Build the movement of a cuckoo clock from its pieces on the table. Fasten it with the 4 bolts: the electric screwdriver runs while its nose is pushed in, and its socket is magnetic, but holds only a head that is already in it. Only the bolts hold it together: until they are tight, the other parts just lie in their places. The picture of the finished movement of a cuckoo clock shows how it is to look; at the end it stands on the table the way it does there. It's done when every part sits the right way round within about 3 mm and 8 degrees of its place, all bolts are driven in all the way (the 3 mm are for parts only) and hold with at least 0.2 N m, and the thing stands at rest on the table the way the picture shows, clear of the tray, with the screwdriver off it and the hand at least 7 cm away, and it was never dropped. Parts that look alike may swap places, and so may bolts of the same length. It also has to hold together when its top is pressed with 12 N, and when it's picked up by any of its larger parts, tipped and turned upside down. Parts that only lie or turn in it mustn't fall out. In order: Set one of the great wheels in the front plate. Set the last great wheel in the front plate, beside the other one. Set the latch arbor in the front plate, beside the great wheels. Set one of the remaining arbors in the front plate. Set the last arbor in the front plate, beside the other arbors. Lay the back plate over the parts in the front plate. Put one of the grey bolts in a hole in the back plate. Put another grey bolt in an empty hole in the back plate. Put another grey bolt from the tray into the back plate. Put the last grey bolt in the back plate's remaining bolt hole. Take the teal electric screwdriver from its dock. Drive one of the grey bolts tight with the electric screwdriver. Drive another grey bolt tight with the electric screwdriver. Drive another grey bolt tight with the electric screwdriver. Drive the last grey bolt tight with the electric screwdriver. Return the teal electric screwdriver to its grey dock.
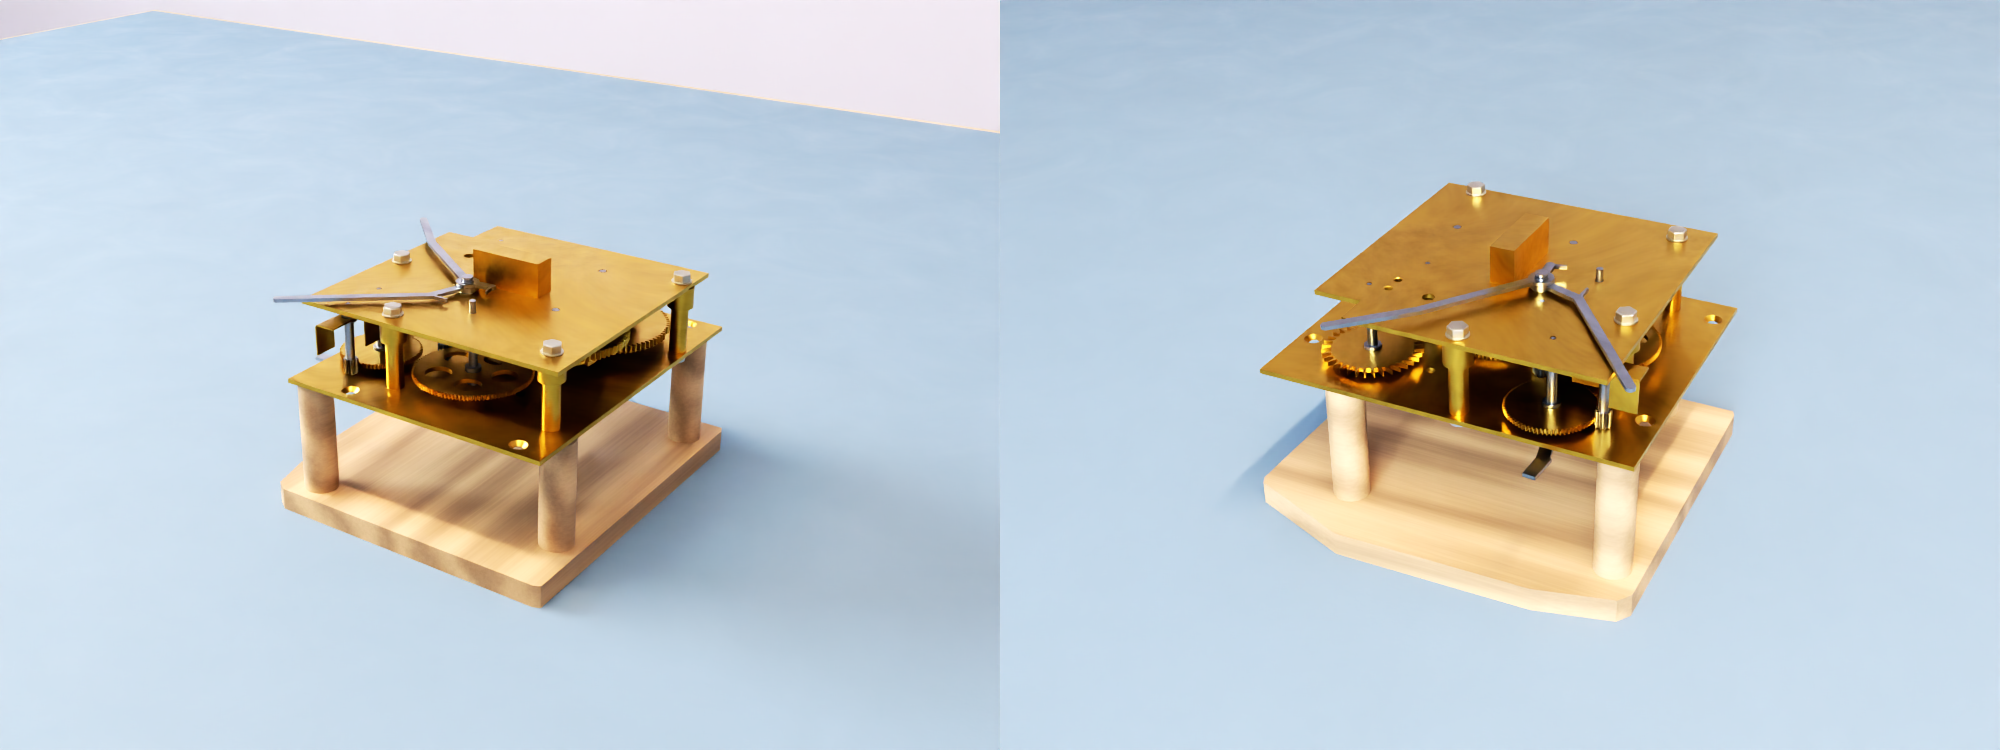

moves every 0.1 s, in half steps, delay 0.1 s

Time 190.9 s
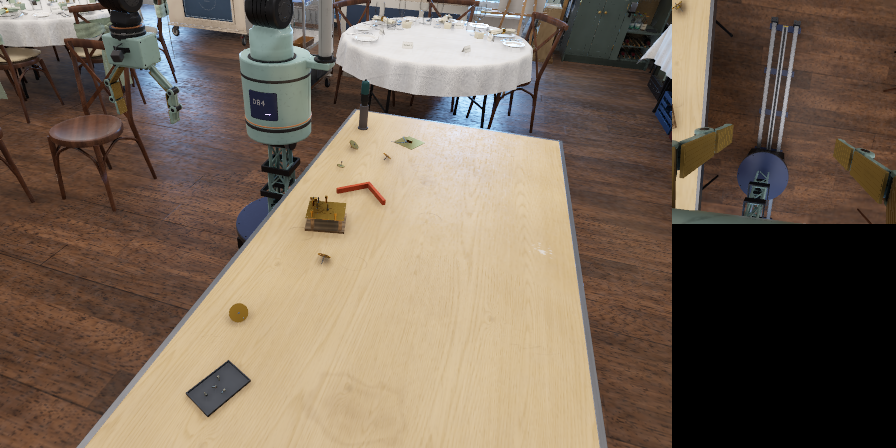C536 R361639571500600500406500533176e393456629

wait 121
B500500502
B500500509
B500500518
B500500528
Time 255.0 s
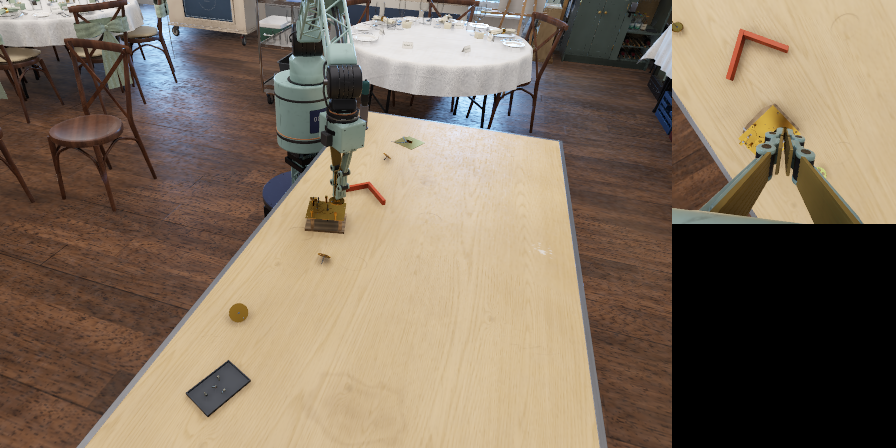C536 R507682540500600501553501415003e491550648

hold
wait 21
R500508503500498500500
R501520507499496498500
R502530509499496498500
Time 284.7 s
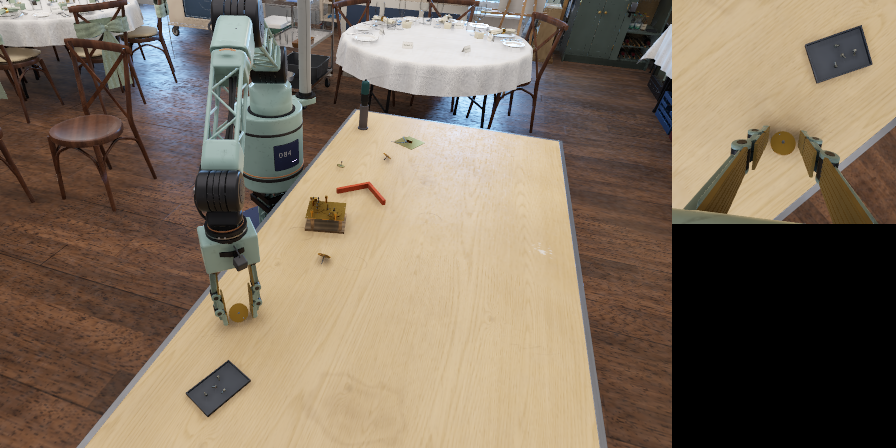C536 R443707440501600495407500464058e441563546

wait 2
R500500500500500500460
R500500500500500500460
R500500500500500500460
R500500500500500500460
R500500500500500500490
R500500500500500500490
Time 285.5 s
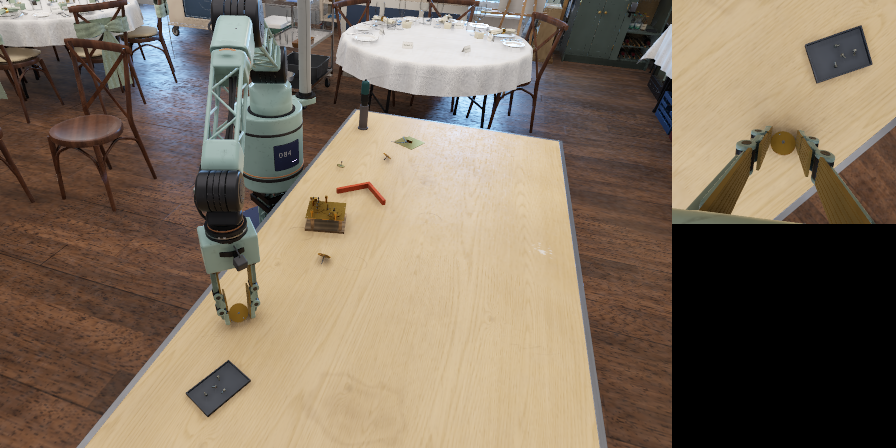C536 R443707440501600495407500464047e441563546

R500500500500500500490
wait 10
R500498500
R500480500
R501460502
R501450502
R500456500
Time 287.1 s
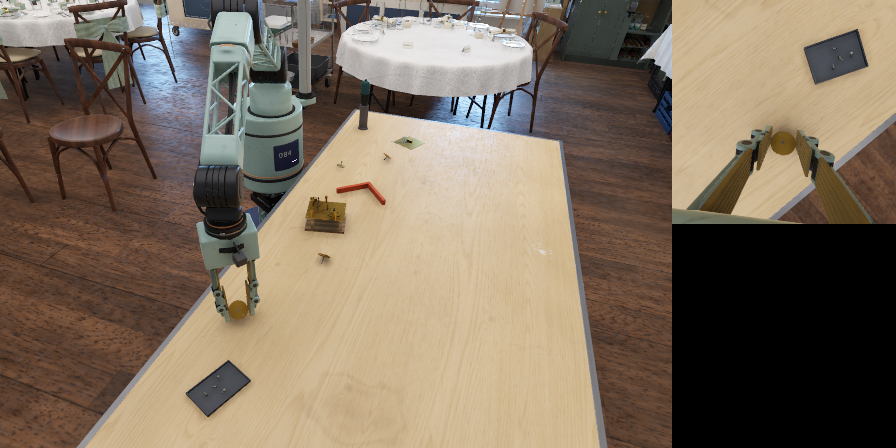C536 R444701440501600495407499464047e441559548

R500476500
R500492500
hold
hold
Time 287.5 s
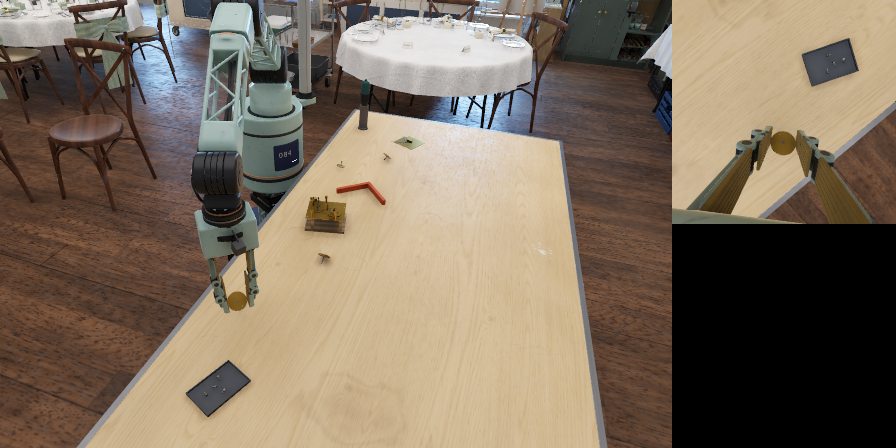C536 R444697440501600496407500464047e441558548

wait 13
B500501500
B496507500
B489517500
B482529500
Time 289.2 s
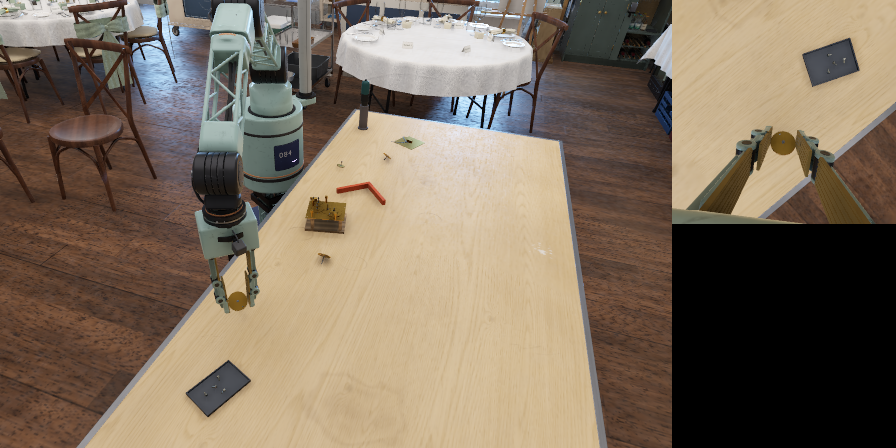C536 R444697442501600496407500464047e442558551

B476539500
B472546500
B469550500
B467552500
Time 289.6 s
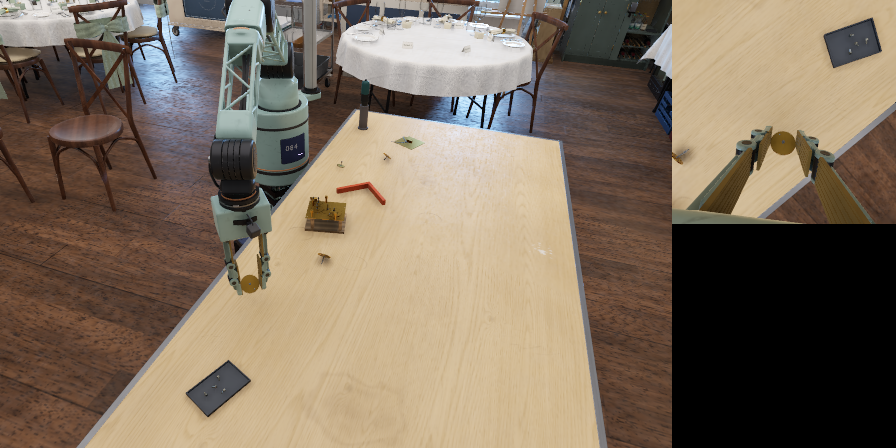C536 R451697461501600496407500464047e450558573

B468552500
B470549500
B473542500
B478534500
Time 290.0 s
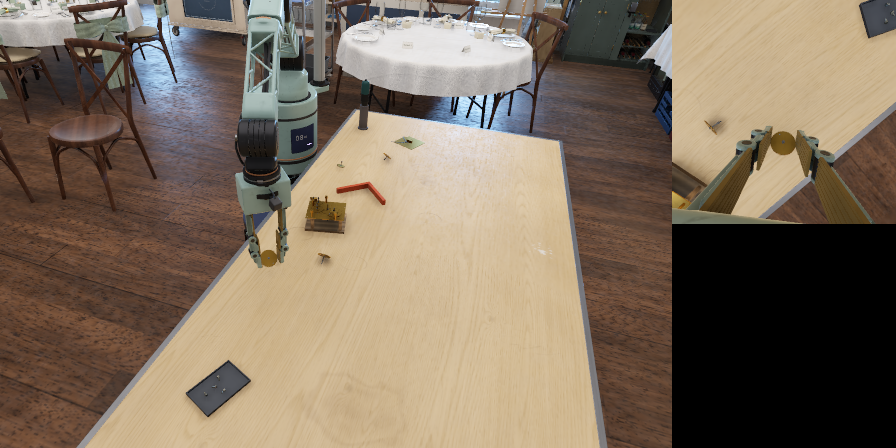C536 R460697486501600495407499464047e458557597

B485525500
B492514500
hold
hold
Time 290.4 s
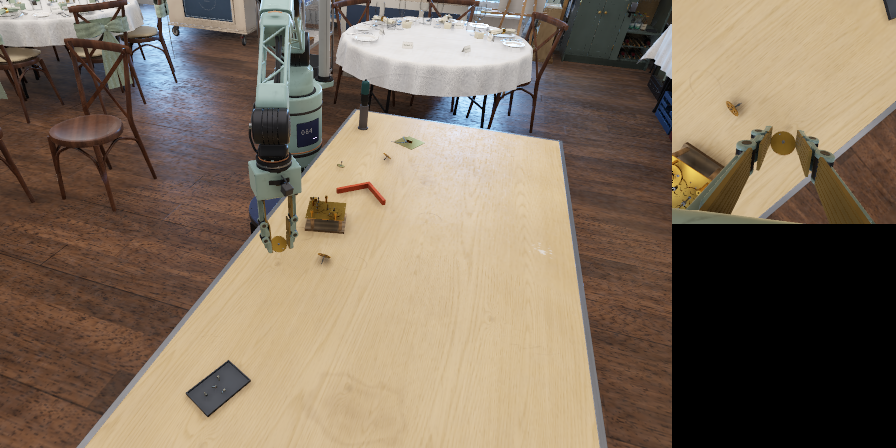C536 R464696496501600495407499464047e461557605

hold
hold
hold
hold
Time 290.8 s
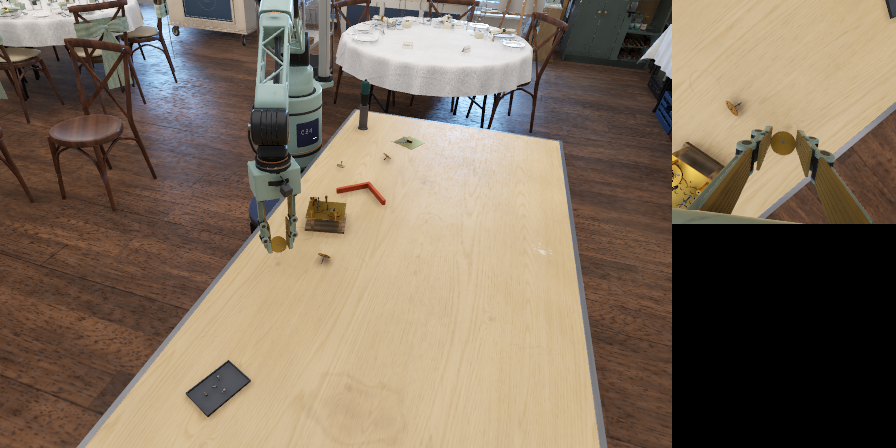C536 R463697496501600496407500464047e461558604

hold
hold
hold
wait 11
R503484503501508504500
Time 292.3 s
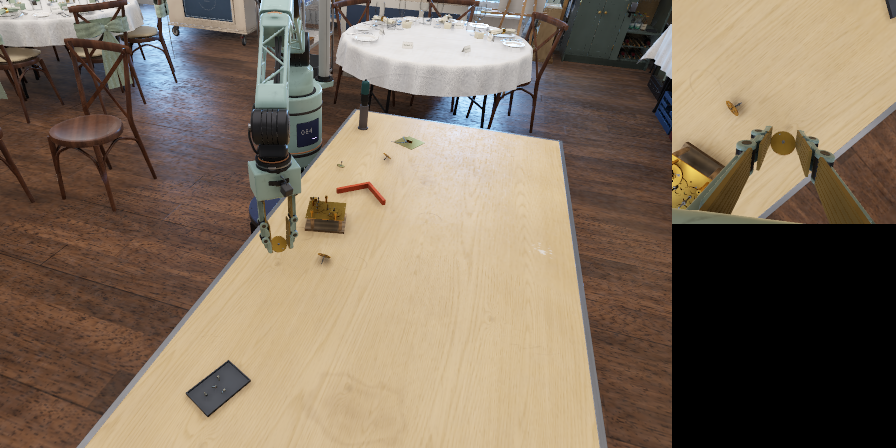C536 R464697496501600495407500464047e461558604

R508464509502520509500
R512446514503532513500
R511440517504542517500
R515444521504548520500
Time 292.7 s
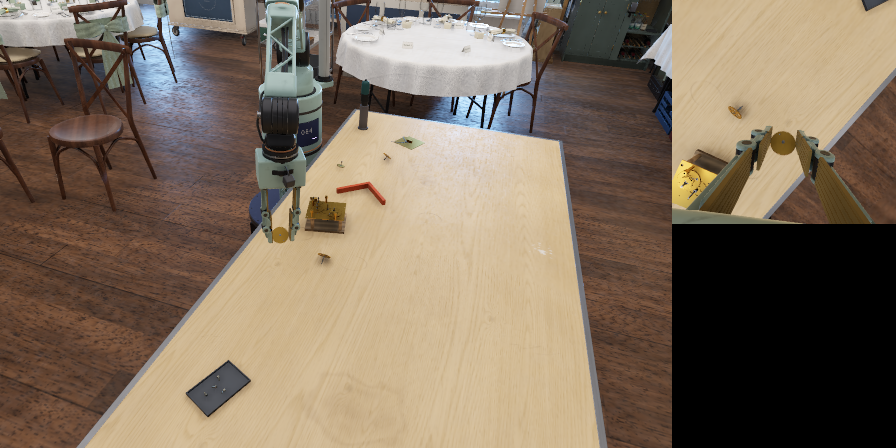C536 R465687498493600497401492486047e466552608

R518448524502552524500
R524456529501552526500
R528466534499552527500
R529476538496554527500
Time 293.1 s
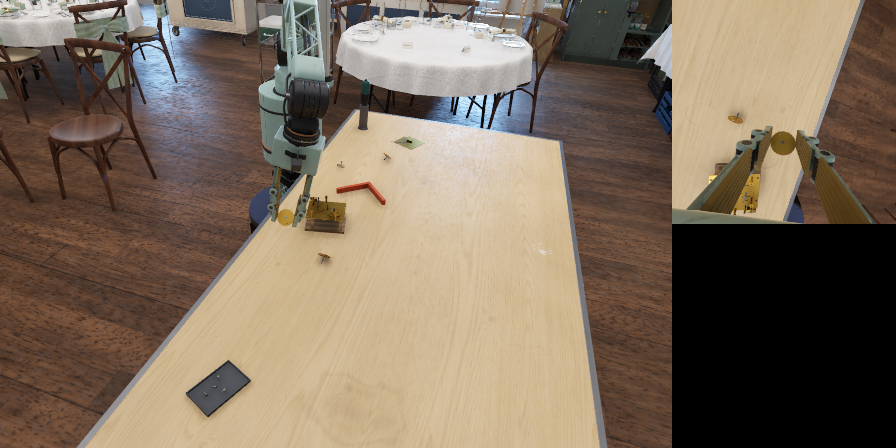C536 R470677505476597502406477525047e476548611

R531482540495554528500
R532490541492552528500
R535494541490552529500
R533496543487552532500
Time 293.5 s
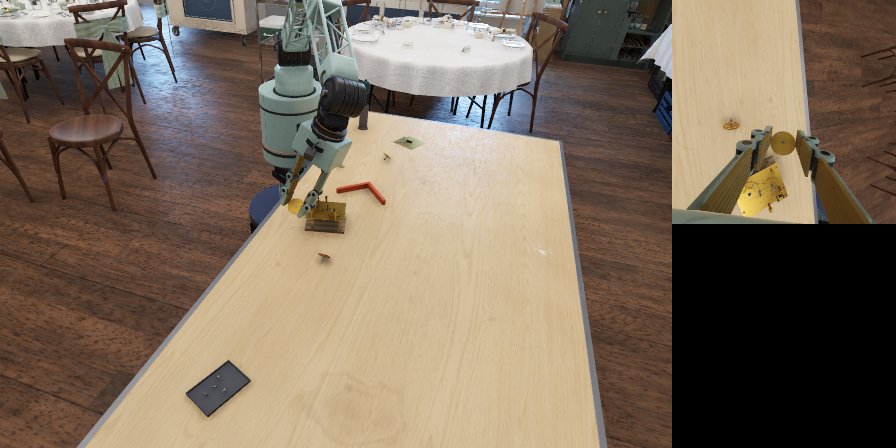C536 R477674514460591507429464561047e488549613

R533500543484550531500
R534502544483548533500
R534504547482548531500
R535506549480546532500
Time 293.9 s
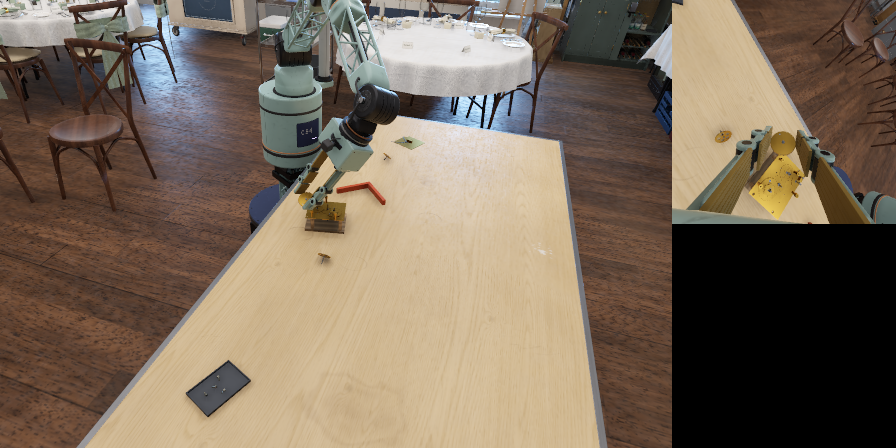C536 R484673523444582512465464587047e500552614

R537506547477544532500
R538512546476540531500
R536522546479536528500
R529532538485528523500
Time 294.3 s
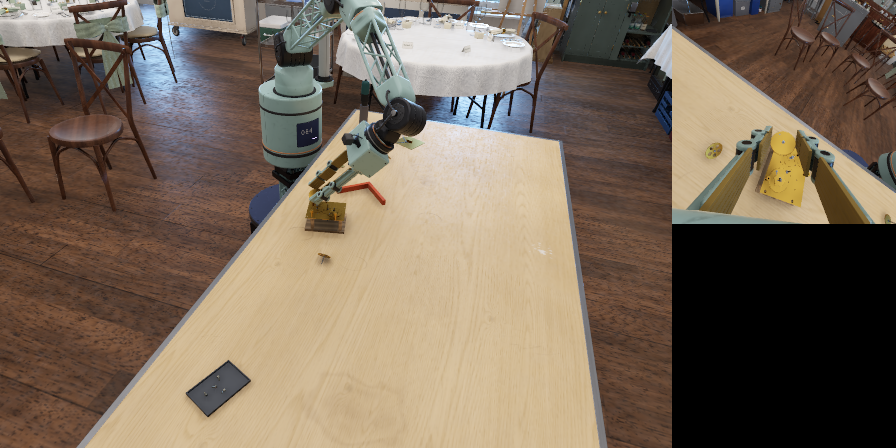C536 R492676533431571516500478598047e511557615

R520536527490520516500
R513528515494510508500
R505510506497504503500
hold
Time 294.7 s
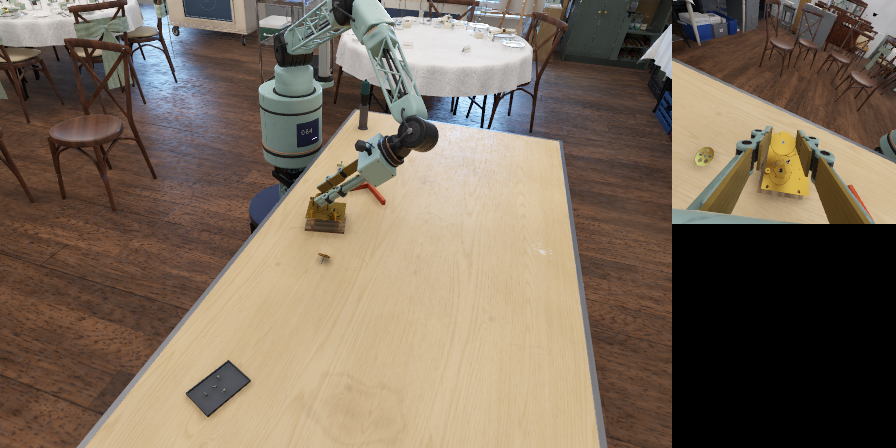C536 R495681537427566518510484598047e516563613

hold
hold
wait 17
R498508501
R495520504
